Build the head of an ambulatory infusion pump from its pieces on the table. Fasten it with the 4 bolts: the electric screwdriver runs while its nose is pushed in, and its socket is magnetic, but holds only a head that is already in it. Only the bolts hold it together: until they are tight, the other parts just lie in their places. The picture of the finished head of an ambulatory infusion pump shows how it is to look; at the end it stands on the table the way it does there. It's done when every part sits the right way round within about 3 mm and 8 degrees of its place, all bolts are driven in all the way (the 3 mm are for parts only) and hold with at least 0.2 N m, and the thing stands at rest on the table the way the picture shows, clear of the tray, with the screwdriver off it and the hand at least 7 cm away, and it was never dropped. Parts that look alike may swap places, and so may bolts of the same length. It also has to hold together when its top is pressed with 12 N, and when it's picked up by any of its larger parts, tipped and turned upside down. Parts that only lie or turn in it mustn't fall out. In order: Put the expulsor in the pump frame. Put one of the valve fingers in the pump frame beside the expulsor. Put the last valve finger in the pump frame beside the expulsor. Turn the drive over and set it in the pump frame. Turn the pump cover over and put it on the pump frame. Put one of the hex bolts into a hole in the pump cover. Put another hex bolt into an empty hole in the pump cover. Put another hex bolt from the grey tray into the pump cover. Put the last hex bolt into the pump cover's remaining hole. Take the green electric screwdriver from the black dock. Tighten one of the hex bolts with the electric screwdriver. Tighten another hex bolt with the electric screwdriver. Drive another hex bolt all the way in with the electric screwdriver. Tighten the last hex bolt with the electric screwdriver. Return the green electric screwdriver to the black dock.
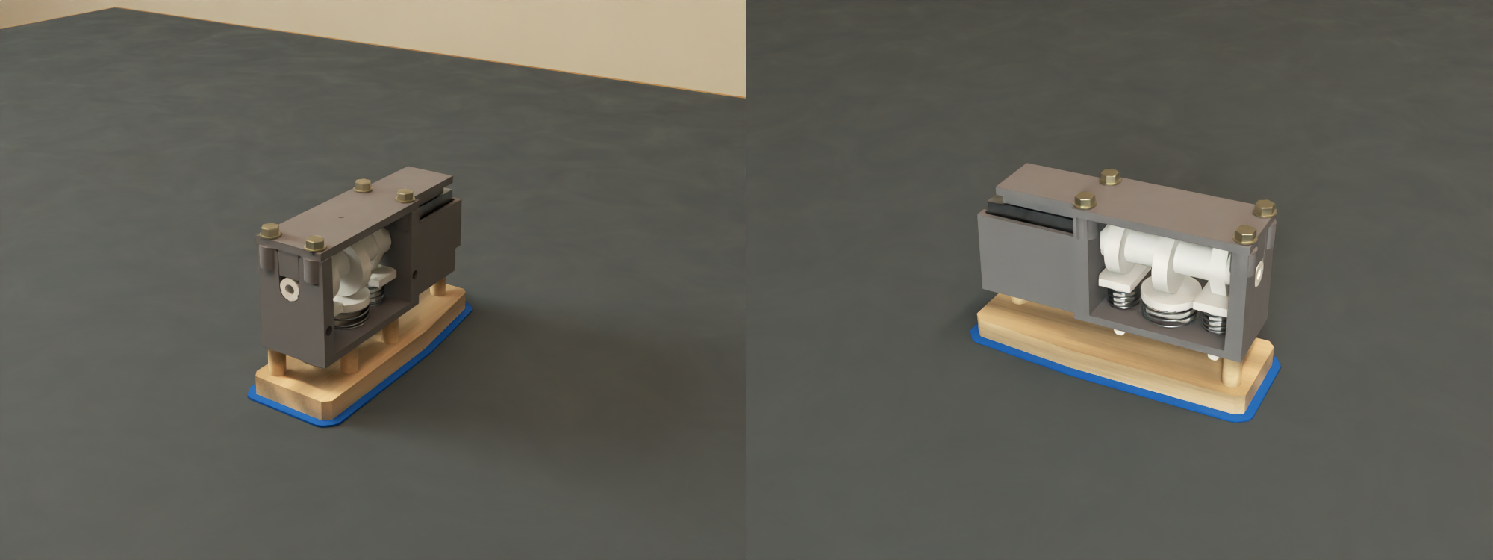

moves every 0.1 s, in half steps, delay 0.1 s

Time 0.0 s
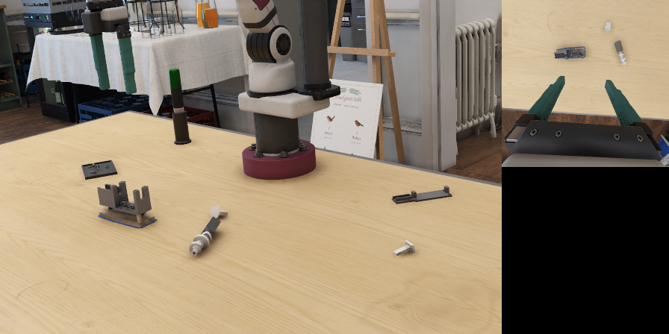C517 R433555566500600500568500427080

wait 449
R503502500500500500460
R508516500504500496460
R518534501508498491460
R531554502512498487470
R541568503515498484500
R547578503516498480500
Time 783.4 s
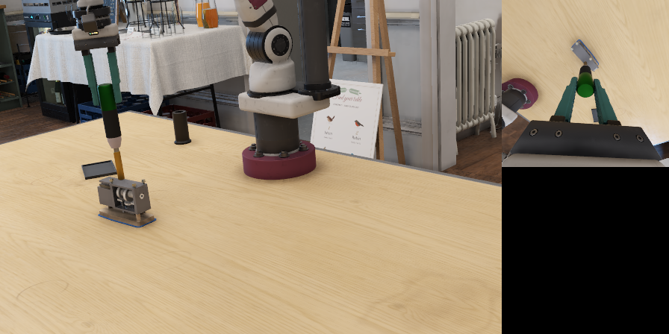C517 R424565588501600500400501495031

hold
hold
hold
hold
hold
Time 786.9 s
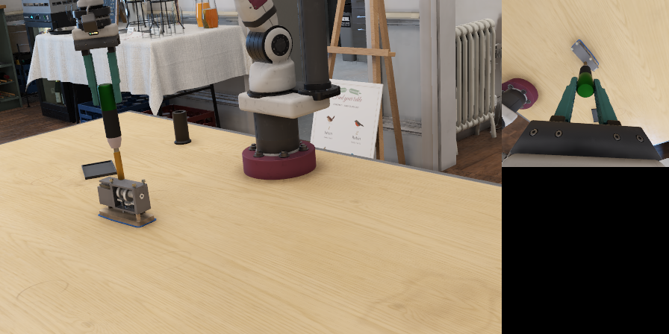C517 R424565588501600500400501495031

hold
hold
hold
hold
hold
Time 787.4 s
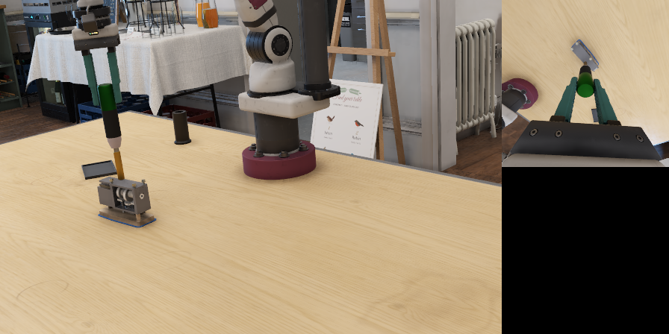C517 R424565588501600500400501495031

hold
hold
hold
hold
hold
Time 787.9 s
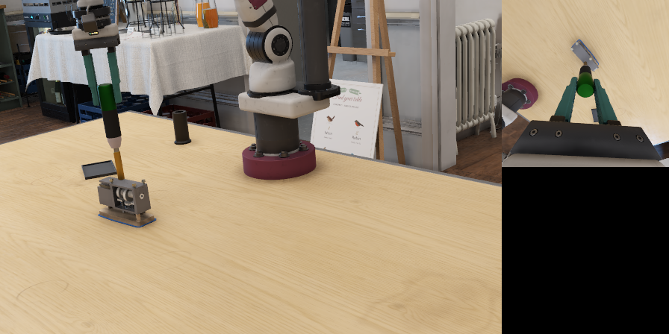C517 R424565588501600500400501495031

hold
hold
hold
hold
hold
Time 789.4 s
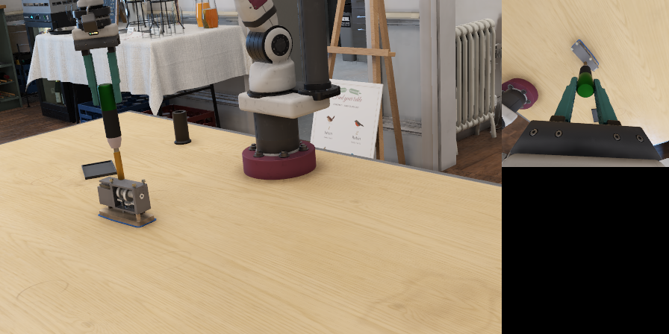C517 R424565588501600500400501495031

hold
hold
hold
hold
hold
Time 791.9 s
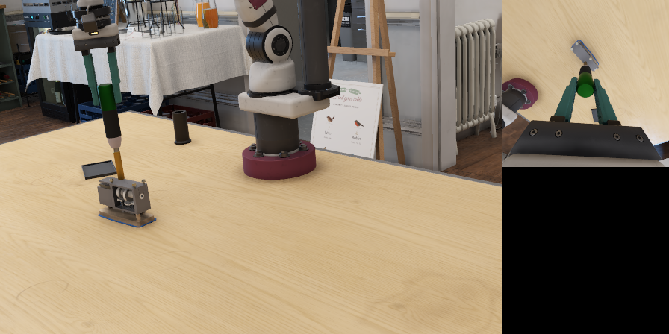C517 R424565588501600500400501495031

hold
hold
hold
hold
hold
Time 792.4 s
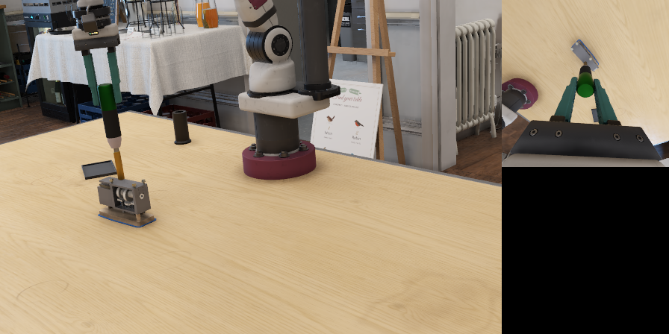C517 R424565588501600500400501495031

hold
hold
hold
hold
hold
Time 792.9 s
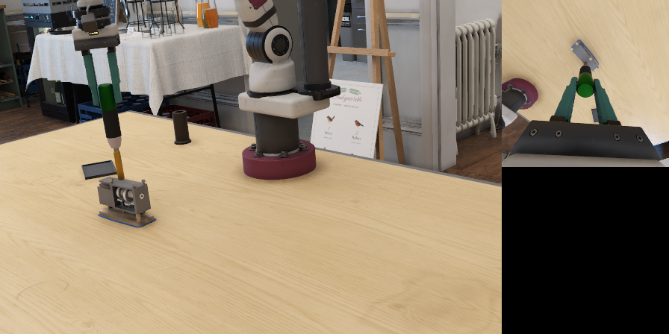C517 R424565588501600500400501495031

hold
hold
hold
hold
hold
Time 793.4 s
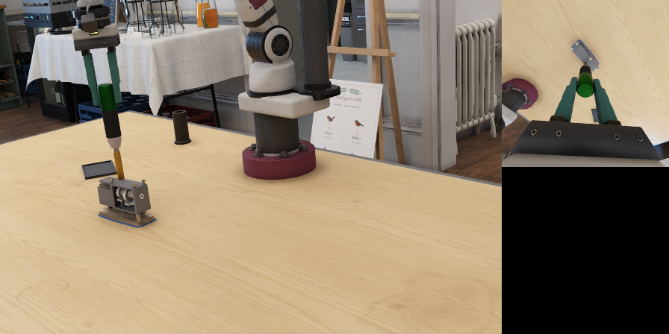C517 R424565588501600500400501495031

hold
hold
hold
hold
hold
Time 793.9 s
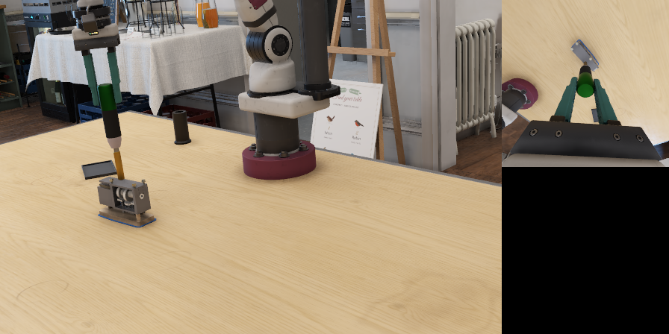C517 R424565588501600500400501495031

hold
hold
hold
hold
R500500500
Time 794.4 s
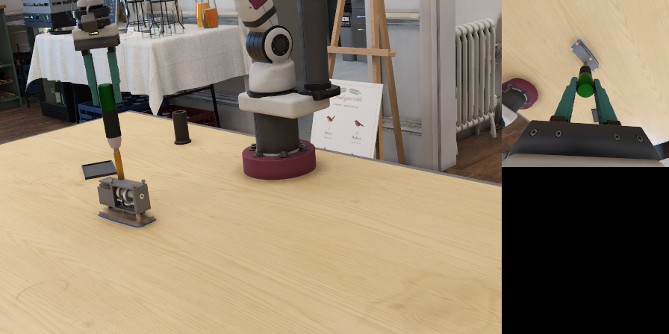C517 R424565588501600500400501495031

R501490501
R500486500
R499482499
R503476494
R509478487
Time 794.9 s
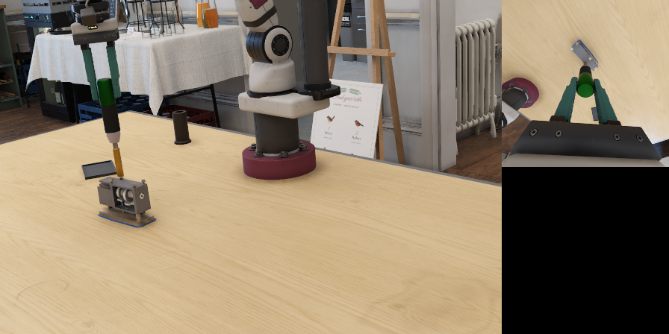C517 R425560587501600500400501495031

R520486470
R527492454500500503500
R532496448
R532496451
R525500461497500500500
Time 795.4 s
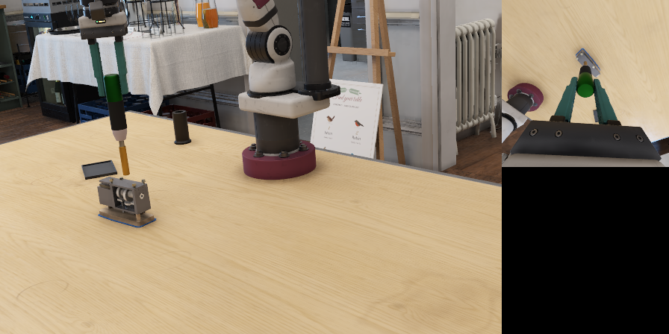C517 R432559576499600501400499495031

R519502474
R511506485
R505508494500500500500
R501506499
hold
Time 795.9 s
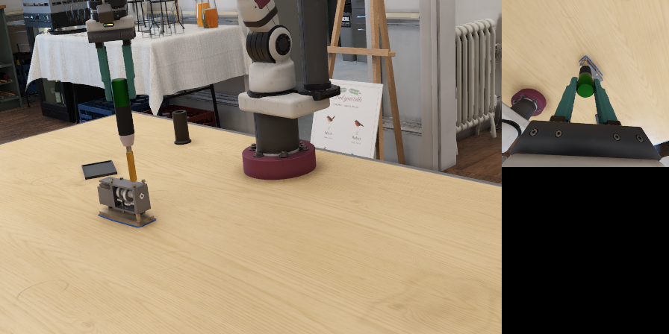C517 R435561573499600500400499495031

hold
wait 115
R500504500
R500508500
R500510500
R501508499
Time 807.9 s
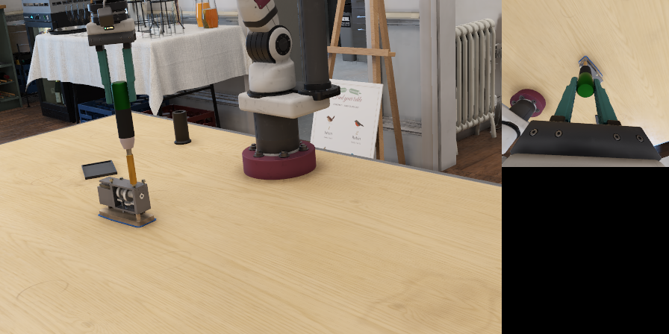C517 R434562573499600500400499495031

R500506500
R500506500
hold
R501506501
R501508501
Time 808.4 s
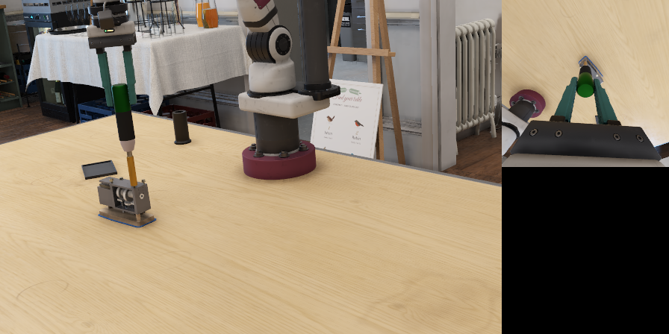C517 R435563573499600499400499495031

hold
R500506500
R500508500
hold
hold
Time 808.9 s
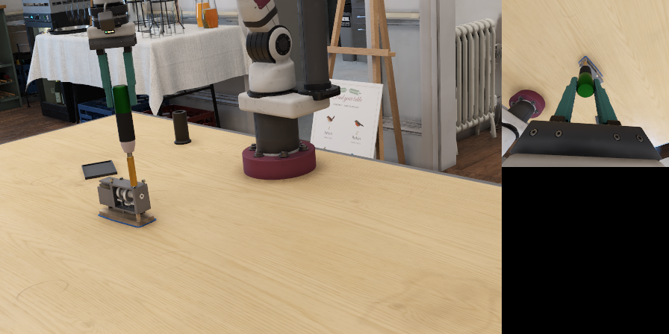C517 R435564573499600499400499495030

R500508500
hold
hold
hold
R500508500
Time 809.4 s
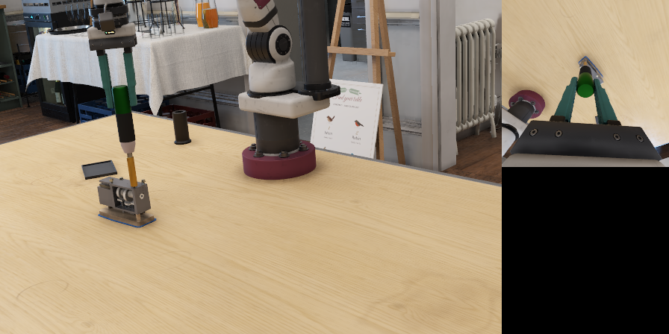C517 R435564572499600499400499495030

hold
R500508500
hold
R501508501
hold
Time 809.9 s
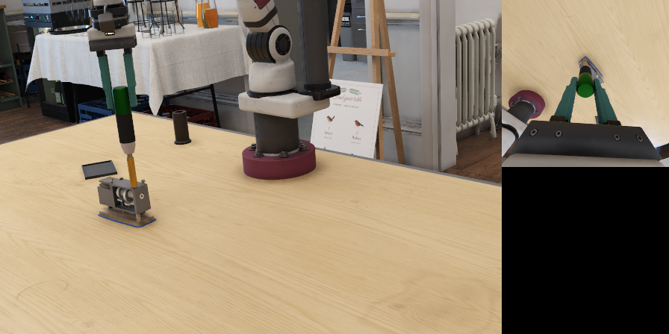C517 R435564572499600499400499495030

hold
R500508500
hold
R500508500
hold
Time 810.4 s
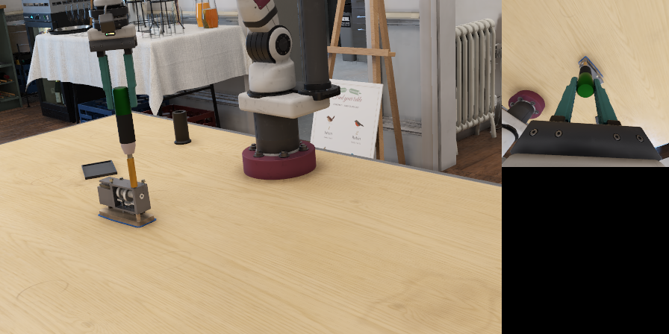C517 R435565572499600499400499495030

hold
R501508501
hold
hold
hold
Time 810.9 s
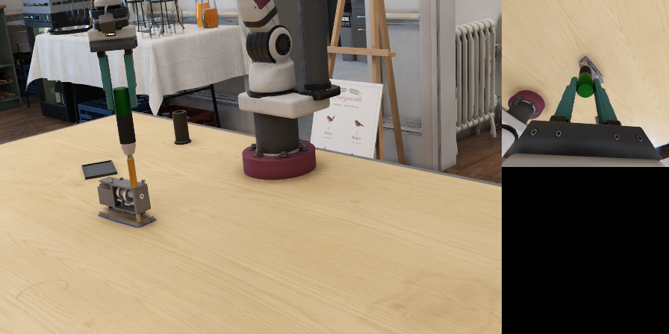C517 R435565572499600499400499495030

hold
hold
hold
hold
hold
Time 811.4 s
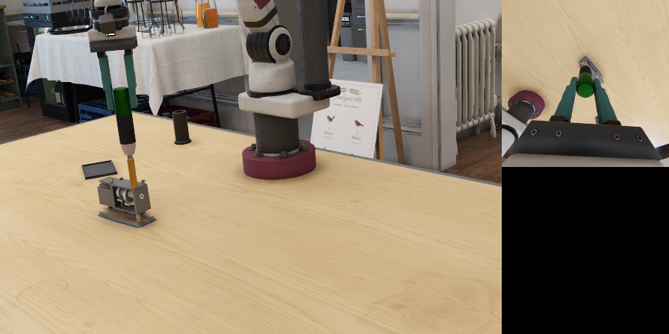C517 R435565572499600499400499495030

hold
hold
R500508500
hold
hold
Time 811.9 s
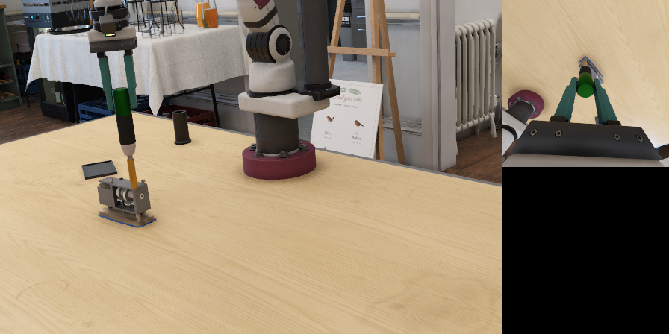C517 R435565572499600500400499495030

hold
hold
R501508501
hold
hold
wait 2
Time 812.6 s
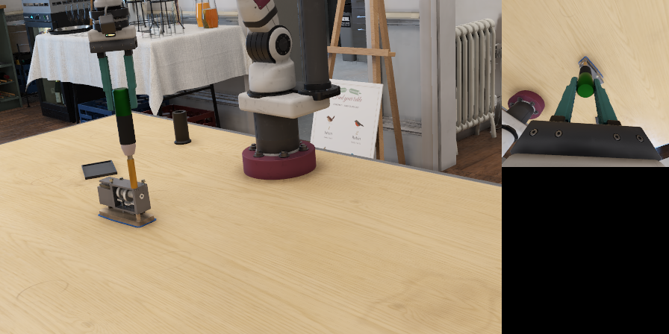C517 R435565572499600499400499495030

hold
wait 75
R500506500
R501498501
R501488501
R501484501
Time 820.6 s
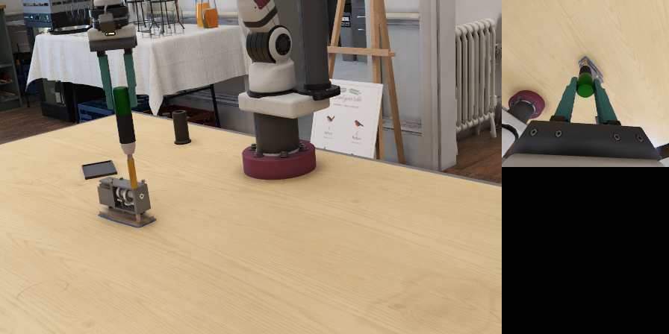C517 R435564573499600499400499495030

R501480501
R506476508
R510480515
R515488519
R515496519
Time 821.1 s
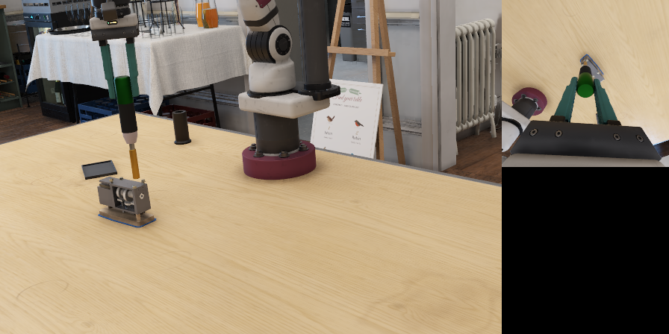C517 R437560575499600499400499495030

R512502514
R506506505
hold
hold
hold
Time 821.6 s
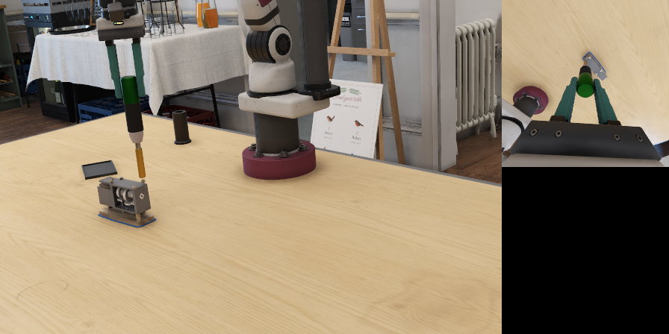C517 R438560577499600500400499495030

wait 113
R501502501
R501508501
R501512501
R501512501
R500508500
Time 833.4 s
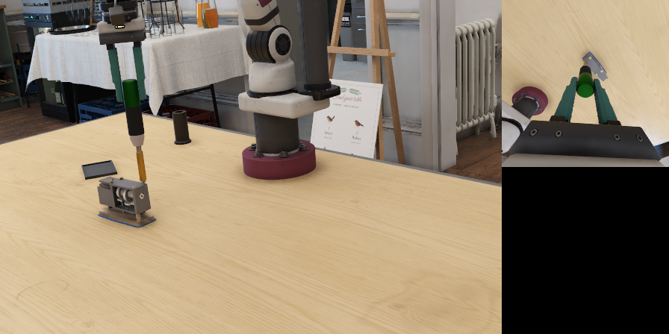C517 R438563577499600499400499495030

hold
R500506500
R501508501
hold
R501506501
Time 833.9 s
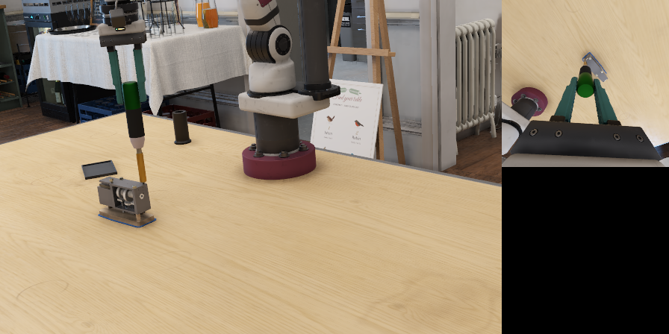C517 R438563577499600499400499495030

R500508500
hold
R499508501
R500508503
hold
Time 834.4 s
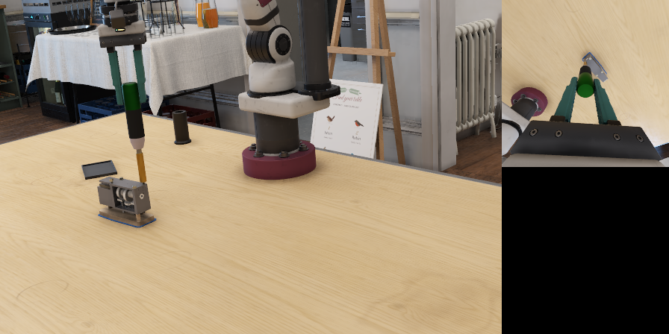C517 R438564577499600499400499495030

R501508501
hold
hold
R500508500
hold
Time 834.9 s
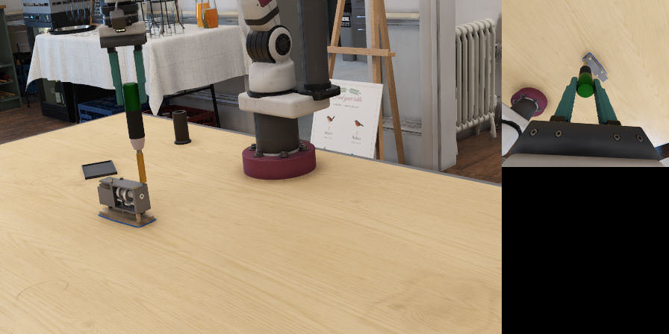C517 R438564577499600499400499495030

hold
R500508503
R500510503
hold
hold
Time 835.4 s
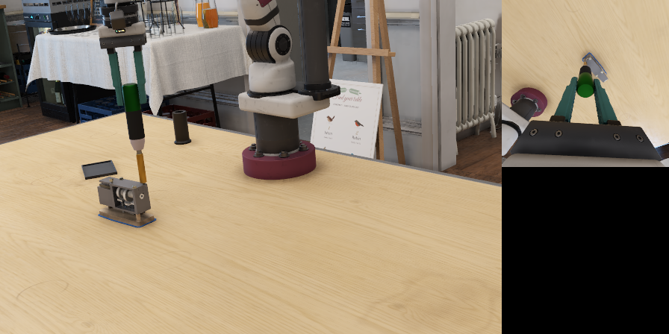C517 R438564577499600499400499495030

R501506501
hold
R501508501
hold
R500508500
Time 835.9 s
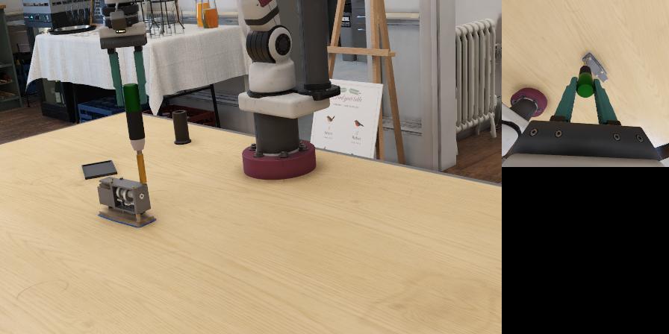C517 R438564577499600499400499495030

hold
hold
R501508501
hold
hold
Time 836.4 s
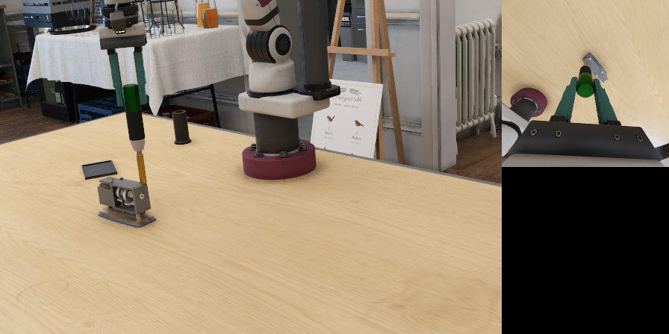C517 R438565577499600499400499495030

hold
R500510503
hold
R500508500
hold
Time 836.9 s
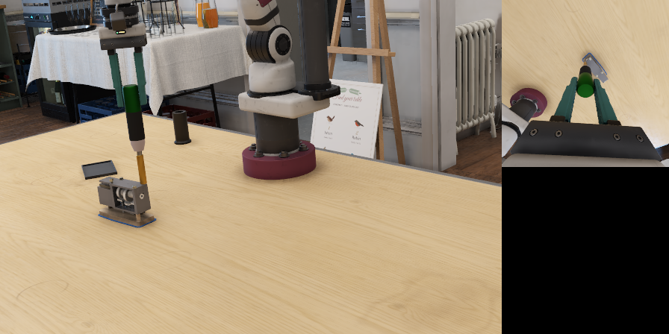C517 R438565577499600499400499495030

hold
hold
R501508501
hold
hold
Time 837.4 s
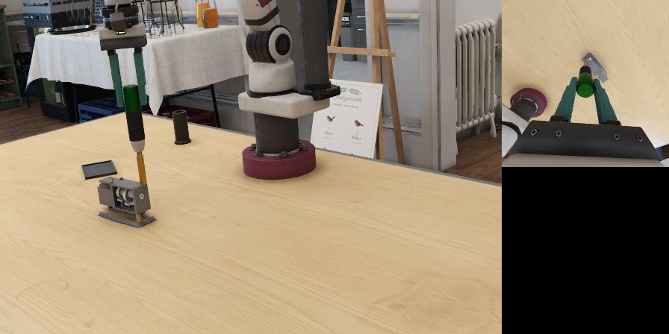C517 R438565577499600499400499495030

R500510503
hold
hold
hold
hold
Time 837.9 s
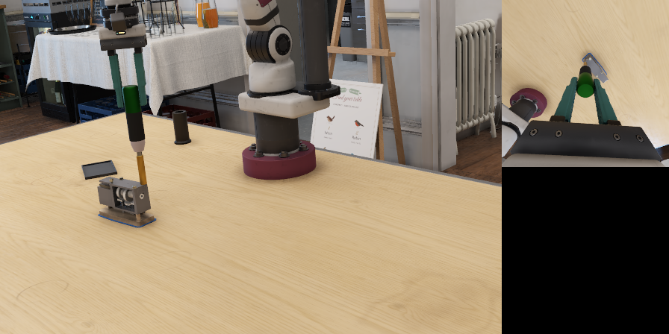C517 R438565577499600499400499495030

hold
hold
hold
hold
hold
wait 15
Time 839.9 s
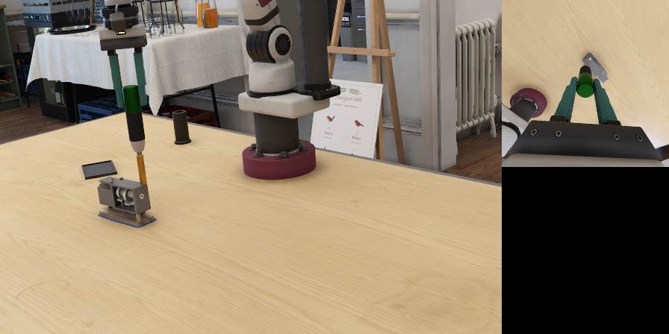C517 R438565577499600499400499495030

hold
hold
hold
hold
hold
R500510500
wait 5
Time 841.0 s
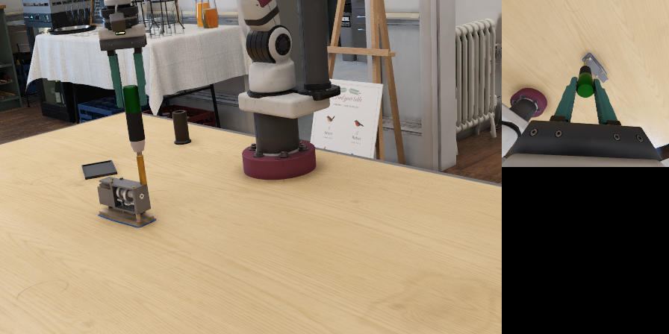C517 R438565577499600499400499495030

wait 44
R501504501
R501496501
R501488501
R501484501
R497478503
R490476505
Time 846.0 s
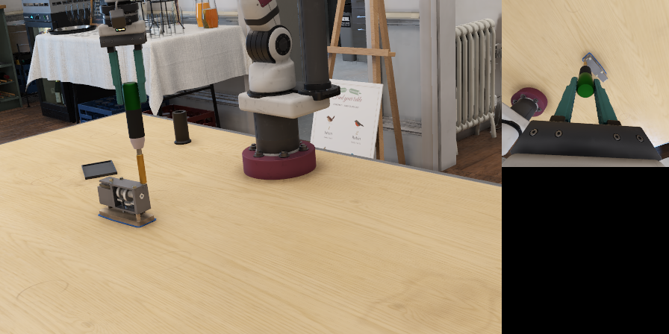C517 R438562577499600499400499495030

R474482511
R453492519
R443496523
R444496522
R454498517
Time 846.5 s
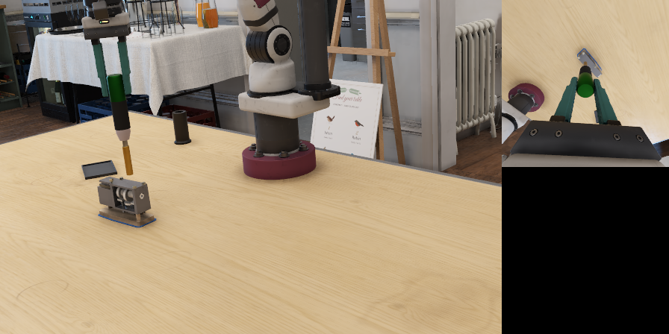C517 R428559581500600499400500495030

R465500511
R478504506
R489506503
R496504502
hold
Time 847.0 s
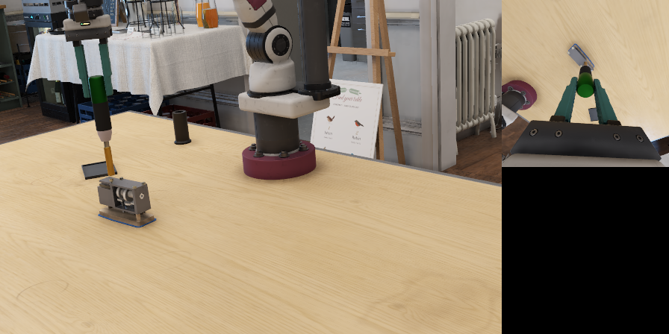C517 R421560583499600500400499495030

hold
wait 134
R500502500
R500508497
R500510497
R500506500
